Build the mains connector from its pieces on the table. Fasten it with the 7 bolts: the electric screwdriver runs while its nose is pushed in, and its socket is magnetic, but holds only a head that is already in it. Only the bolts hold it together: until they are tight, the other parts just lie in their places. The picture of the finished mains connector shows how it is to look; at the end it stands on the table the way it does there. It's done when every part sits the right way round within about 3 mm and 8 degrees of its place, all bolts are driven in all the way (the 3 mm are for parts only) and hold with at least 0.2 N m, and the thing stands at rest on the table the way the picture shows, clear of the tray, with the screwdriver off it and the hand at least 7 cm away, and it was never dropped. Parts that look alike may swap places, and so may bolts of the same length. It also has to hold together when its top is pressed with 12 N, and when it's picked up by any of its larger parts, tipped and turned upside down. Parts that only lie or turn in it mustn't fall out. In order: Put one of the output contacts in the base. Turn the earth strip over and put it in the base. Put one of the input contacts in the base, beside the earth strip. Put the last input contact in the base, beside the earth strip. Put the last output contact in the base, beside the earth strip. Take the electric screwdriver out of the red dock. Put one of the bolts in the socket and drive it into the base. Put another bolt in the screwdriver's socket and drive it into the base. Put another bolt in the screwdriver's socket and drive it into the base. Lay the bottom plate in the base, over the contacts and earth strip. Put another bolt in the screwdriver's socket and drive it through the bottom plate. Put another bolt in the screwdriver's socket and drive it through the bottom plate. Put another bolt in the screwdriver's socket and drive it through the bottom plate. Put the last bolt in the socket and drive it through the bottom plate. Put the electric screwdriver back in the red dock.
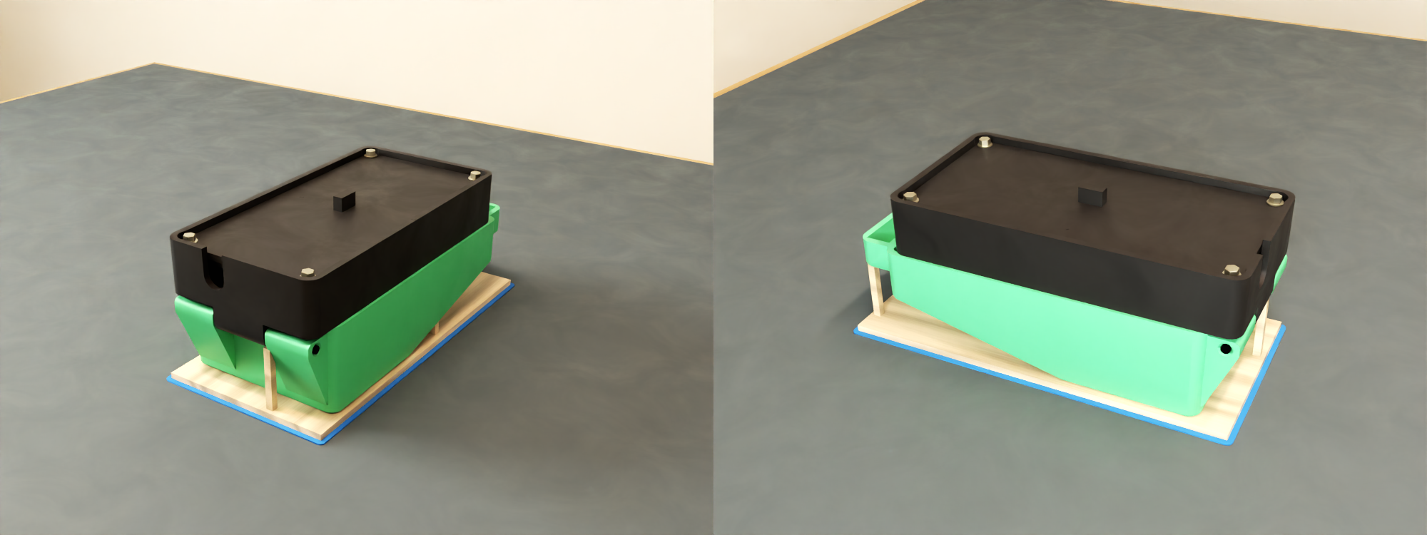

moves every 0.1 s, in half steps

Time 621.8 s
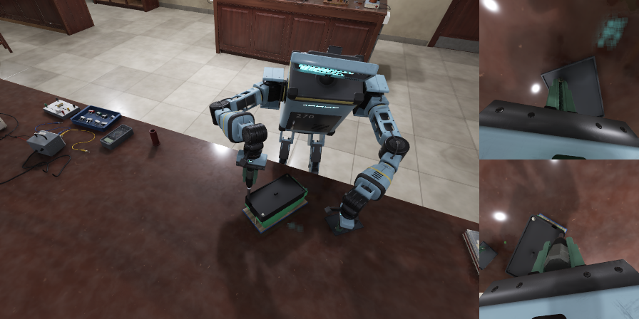C545 R507692406495598480403500523029e476662483 L609749385500600500528500596003e662677439

R499490498 L500474500
R510482498 L501464502501500502500
R530472498499498498500 L500454504501498508500
R560462499499496498500 L499452509503498518500
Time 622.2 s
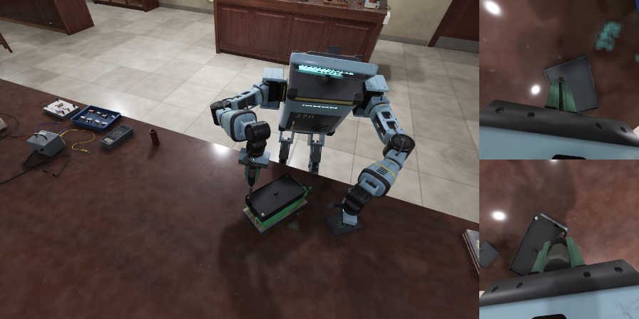C545 R511688406495598480402500522029e478660481 L609740385496600500528501596003e665673438

R587468500498494496500 L502462514506498530500
R597478498500494500500 L501474519505496539500
R599484498500492500500e544476466 L500476522506496545500e582514520
R600486499500492500500e548468469 L501474523508496551500
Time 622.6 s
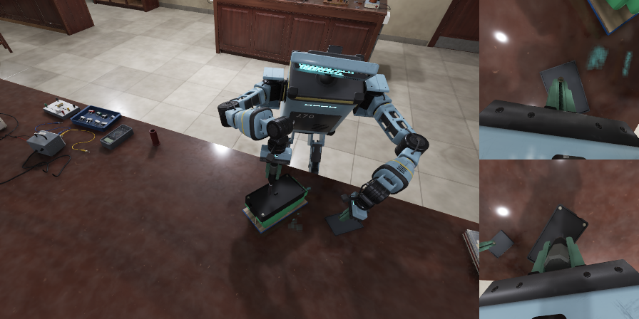C545 R529684405497598480402500517029e487656473 L609734389471596504525504597003e680674440

R602482501499492498500 L502472525511496552500
R602484501500494500500 L504476524510496550500
R597484498500494500500 L502478521509496546500
R597480498500492500500 L502472521509496546500
